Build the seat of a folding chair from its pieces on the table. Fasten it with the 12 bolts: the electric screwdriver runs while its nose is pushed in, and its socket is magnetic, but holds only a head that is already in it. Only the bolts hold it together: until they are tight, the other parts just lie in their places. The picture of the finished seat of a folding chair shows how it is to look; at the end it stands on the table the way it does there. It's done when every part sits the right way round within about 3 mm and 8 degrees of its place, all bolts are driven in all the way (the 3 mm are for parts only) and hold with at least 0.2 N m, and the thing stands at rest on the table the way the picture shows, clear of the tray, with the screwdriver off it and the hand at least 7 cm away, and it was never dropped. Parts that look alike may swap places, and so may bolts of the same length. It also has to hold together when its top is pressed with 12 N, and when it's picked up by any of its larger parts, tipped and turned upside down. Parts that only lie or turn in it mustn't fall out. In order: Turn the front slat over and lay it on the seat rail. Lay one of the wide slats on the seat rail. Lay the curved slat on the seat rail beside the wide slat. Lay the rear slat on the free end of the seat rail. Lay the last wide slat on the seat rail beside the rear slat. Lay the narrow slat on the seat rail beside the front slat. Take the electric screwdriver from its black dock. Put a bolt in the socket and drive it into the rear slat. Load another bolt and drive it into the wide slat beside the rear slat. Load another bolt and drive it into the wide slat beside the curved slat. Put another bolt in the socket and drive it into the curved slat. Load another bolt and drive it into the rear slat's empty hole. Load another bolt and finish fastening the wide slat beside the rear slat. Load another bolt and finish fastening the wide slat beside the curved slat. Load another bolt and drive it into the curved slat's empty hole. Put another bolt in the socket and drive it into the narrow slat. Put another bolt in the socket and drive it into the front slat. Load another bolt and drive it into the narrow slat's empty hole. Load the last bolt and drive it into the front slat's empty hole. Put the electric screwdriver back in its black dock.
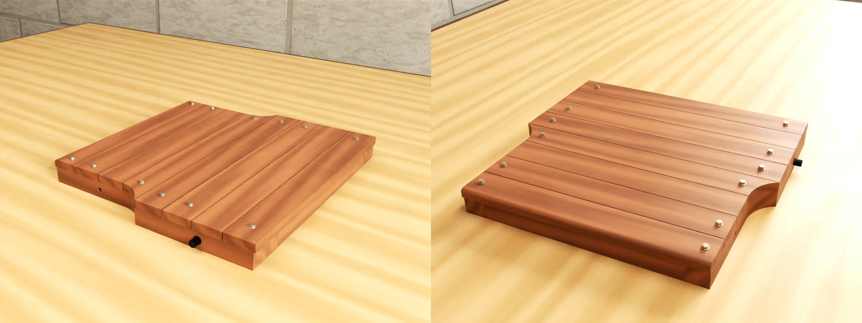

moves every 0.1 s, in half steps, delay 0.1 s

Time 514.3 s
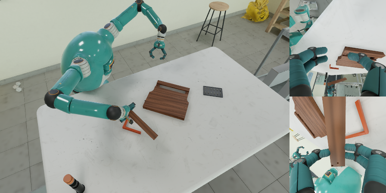C550 R475721412523576561433558453030t500475629i512522630m488522630e389668389 L523733545483586451598511485046t500532629i512469631m488469631e489661629

R521478593527508498500 L508498453482444547500
R521478593527506498500 L508498455483448550500
R519478592527506498500 L506500454485450552500
R519480592527506498500e512492501 L506502454484452556500
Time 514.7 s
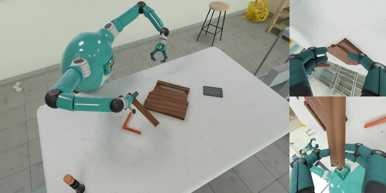C550 R480716433527563573432566468030t500475629i512522630m488522630e390668389 L525733535477571433586547520046t500532629i512469631m488469631e493665626

R519482592525506497500 L508504455485456558500
R520482594525506497500 L508504453487460561500
R520486594527506498500 L506508452486462563500
R521486593527504498500e536494502 L506506452488464565500
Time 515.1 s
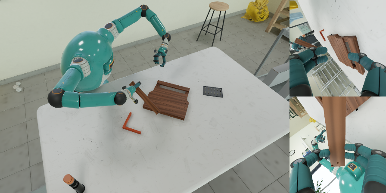C550 R484712453531547583432572485030t500475629i512522630m488522630e395667389 L526733524472551419547581535046t500532629i512469631m488469631e498670621

R521488593527504498500 L506508454488468567500e525532471
R521486593527504498500e550498505 L506510454490474567500
R519486592529504500500 L506510454489478569500
R521484593527504500500 L506510452489480571500
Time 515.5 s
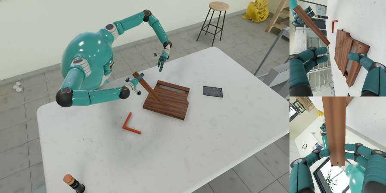C550 R489708474534529590432573502030t500475629i512522630m488522630e406666390 L527734513469529410493594532046t500532629i512469631m488469631e504678614

R521490591527502500500 L506516452491484572500
R522490587527502500500m500488494 L506512454491488568500
R520492576523502499500 L505512460493490560500
R516494561519502498500 L502510470494494548500
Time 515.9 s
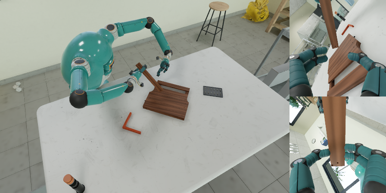C550 R494706493535513593432571516030t500475629i512522630m488522630e421673391 L529737504469507405445580524046t500532629i512469631m488469631e508689605

R512496541515502499500m500488495 L500506480495496532500
R507498524 L501502488496496518500
L499500494498498508500
R500498502502500498500
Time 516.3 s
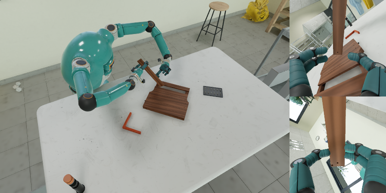C550 R495706499535507593432570521030t500475629i512522630m488522630e426679392 L529737501470499405432570521046t500532629i512469631m488469631e509693603

Re500496500
hold
R500500500
hold
